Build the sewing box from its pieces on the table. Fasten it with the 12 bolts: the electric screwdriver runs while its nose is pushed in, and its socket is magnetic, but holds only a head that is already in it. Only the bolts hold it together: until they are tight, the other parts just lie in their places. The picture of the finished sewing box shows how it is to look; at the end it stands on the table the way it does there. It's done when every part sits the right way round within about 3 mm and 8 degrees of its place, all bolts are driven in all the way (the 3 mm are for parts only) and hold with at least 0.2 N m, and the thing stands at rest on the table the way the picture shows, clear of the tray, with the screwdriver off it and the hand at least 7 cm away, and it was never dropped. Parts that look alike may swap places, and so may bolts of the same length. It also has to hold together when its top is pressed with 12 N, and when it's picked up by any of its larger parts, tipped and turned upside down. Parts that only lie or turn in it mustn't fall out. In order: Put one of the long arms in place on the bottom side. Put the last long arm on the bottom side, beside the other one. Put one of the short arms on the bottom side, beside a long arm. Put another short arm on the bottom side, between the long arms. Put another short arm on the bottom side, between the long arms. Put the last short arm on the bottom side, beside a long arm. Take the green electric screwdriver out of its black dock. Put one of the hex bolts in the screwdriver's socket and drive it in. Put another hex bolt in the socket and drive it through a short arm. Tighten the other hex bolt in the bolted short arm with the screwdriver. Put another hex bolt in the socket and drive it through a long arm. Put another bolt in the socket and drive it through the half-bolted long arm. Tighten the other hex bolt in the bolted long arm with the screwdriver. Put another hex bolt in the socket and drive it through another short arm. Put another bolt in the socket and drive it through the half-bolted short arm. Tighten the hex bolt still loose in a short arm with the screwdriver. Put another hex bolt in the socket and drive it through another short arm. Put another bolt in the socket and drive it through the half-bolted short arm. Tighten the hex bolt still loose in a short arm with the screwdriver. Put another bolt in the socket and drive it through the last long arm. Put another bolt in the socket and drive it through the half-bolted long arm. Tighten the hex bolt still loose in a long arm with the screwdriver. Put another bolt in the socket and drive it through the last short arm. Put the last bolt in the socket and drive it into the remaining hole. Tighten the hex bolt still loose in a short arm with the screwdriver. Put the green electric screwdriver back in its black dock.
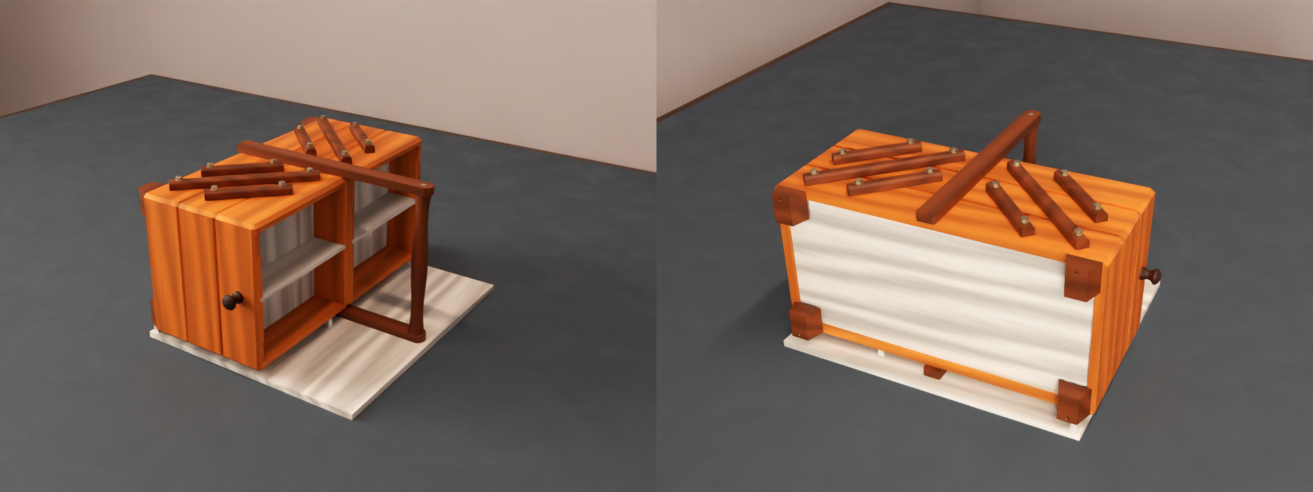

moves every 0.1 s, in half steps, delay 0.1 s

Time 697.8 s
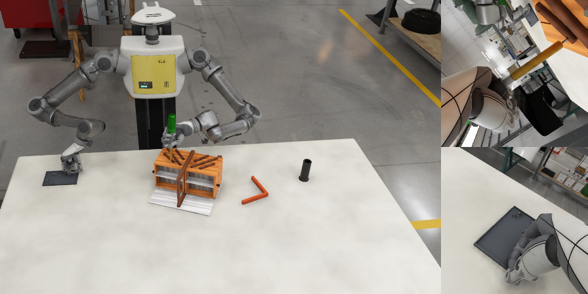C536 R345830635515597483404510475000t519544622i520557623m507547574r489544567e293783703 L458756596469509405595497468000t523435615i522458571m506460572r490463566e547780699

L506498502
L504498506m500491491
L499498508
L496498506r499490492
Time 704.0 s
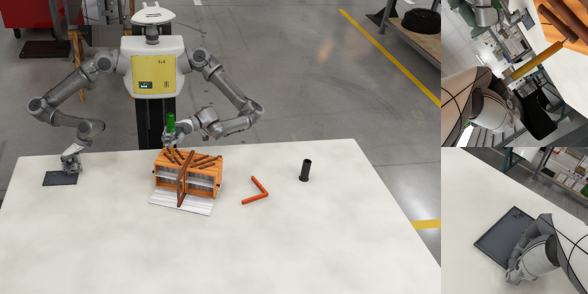C536 R345830635515597483404510475000t519544622i520557623m507547574r489544567e293783703 L458755596469513406594492468000t523435615i522458571m506460572r489463565e550773697

Rt499501500 L502498506
Rt499501500 L504498504
Rt499501500 Lm500490492r500490492
Rt499501500
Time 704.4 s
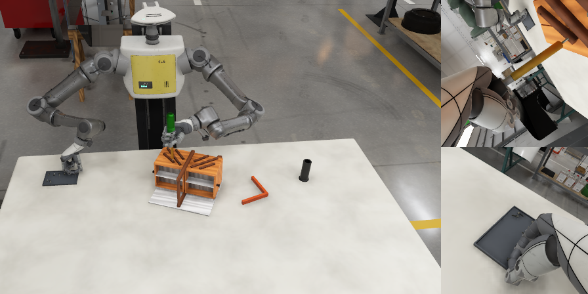C536 R345830635515597483404510475000t519544622i520557623m507547574r489544567e293783703 L458756596469513406595492468000t523435615i522458571m506460572r490463565e550774697

Rt499501500
Rt499501500
Rt499501500
Rt499501500
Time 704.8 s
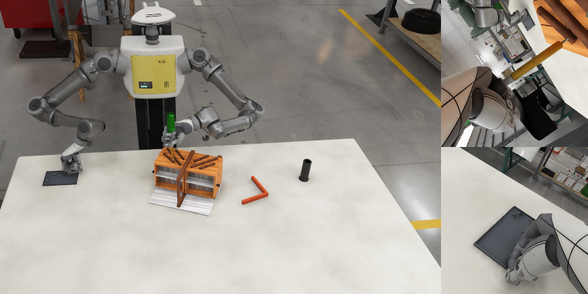C536 R345830635515597483404510475000t519544622i520557623m507547574r489544567e293783703 L458756596469513406594492468000t523435615i522458571m506460572r490463565e550774697

Rt499501500 L498498502
Rt499501500 L494500502m499490492r499490493
Rt499501500 L492502499
Rt499501500 L492502497
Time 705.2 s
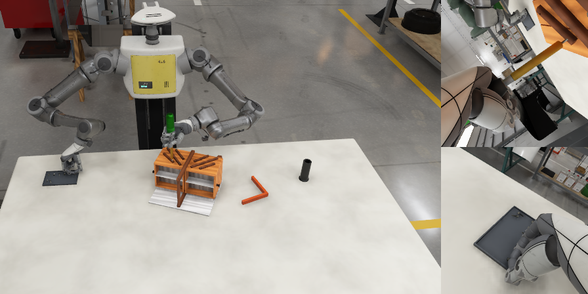C536 R345830635515597483404510475000t519544622i520557623m507547574r489544567e293783703 L457756596469513406594492468000t523435615i522458571m506460572r490463566e549774697

Rt499501500 L492502497i500493488r498490492
Rt499501500 L494500500
Rt499501500 L498500502
Rt499501500 L502500500
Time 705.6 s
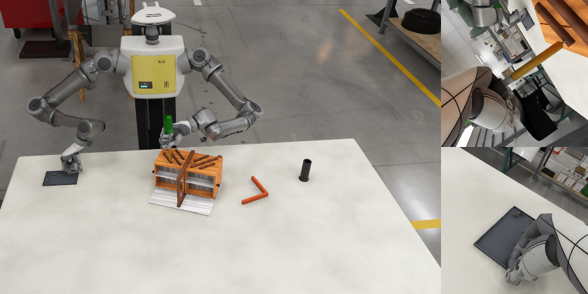C536 R345830635515597483404510475000t519544622i520557623m507547574r489544567e293783703 L455757595469513406594492468000t523435615i521458571m505460572r489463566e548774696

Rt499501500 L502500498
Rt499501500 L504500500
Rt499501500 L504500506m501491492
Rt499501499 L499498508r500490492
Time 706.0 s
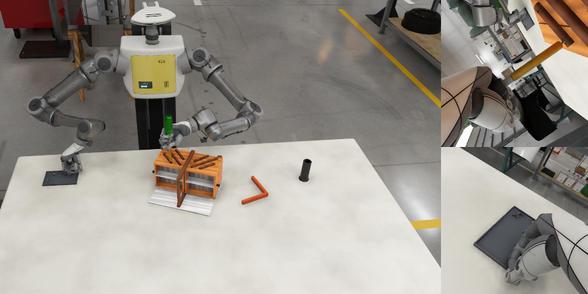C536 R345830635515597483404510475000t519544622i520557623m507547574r489544567e293783703 L456757595470514406595493468000t523435615i521458571m506460572r489463565e548774696

Rt499501499 L498498506
Rt499501500 L496498502i501493489
Rt499501500 L496500500
Rt499501500 L500500498
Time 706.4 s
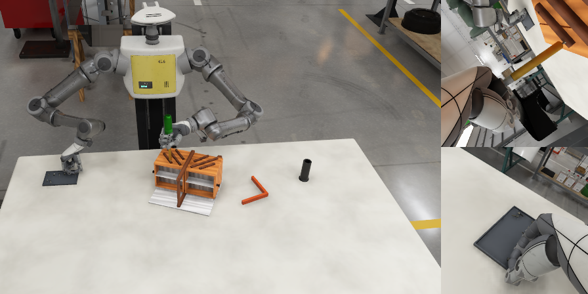C536 R345830635515597483404510475000t519544622i520557623m507547574r489544567e293783703 L455757595469514406594492468000t523435615i522458571m506460572r490463565e548774696

Rt499501500 L504498498
Rt499501500 L504498502500498500500
Rt499501500 L504498506
Rt499501500 L502498506
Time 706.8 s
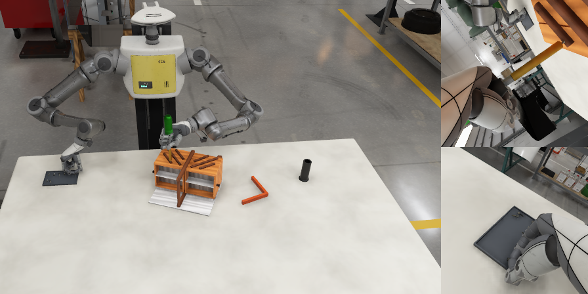C536 R345830635515597483404510475000t519544622i520557623m507547574r489544567e293783703 L456757595470514406595492469000t523435615i522458571m506460572r490463565e549773696

Rt499501500 L498498504
Rt499501500
Rt499501500
Rt499501500
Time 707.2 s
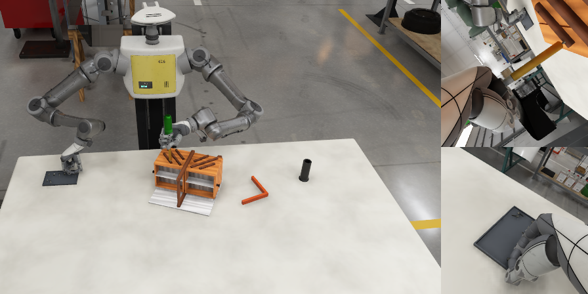C536 R345830635515597483404510475000t519544622i520557623m507547574r489544567e293783703 L455757595470514406595492469000t523435615i522458571m506460572r490463566e549773696

Rt499501500 Lm500490492
Rt499501500 Lr499490493
Rt499501500
Rt499501500
Rt499501500
Rt499501500
Rt499501500
Rt499501500 Lr498490492
Rt499501500 Lm499491492
Rt499501500 Li501493489
Rt499501500
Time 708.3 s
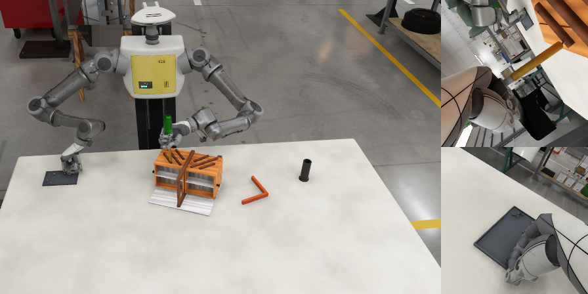C536 R345830635515597483404510475000t519544622i520557623m507547574r489544567e293783703 L455757595470514406595492469000t523435615i522458571m505460572r489463566e549773696

Rt499501499 Lr499490492
Rt499501499
Rt499501500
Rt499501500 Lm501490492
Rt499501500
